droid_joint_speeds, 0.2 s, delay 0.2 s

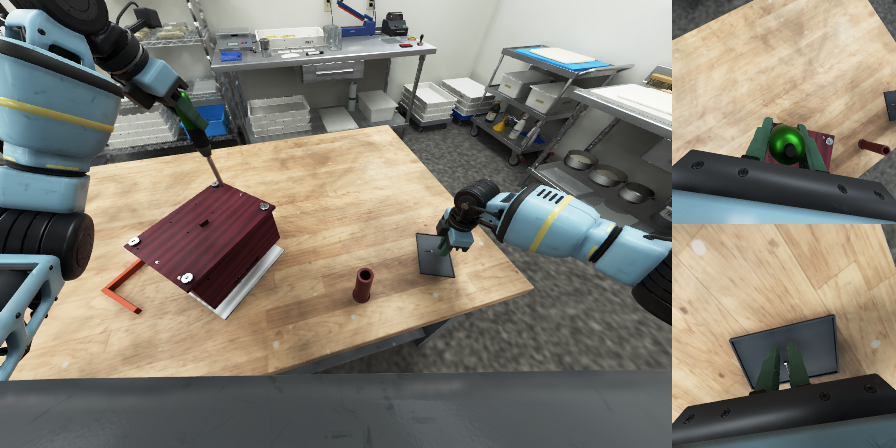R joints 89 47 -84 82 -105 77 135, 539 -324 789, 0 0 -100, -99 16 0, 13. L joints 94 27 -23 79 52 -112 -6, 640 287 1130, 38 -21 -90, -50 -87 -1, 32. Torso joints 440. Base. Camera 172 -1 1347, 64 -1 -76, -1 -100 0

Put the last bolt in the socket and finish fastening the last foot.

[0.02, -0.11, 0.00, -0.01, -0.02, 0.04, 0.09, 0.88, -0.01, 0.00, 0.00, 0.00, 0.00, 0.00, 0.00, 1.00, 0.000, 0.000, 0.000, 0.00]
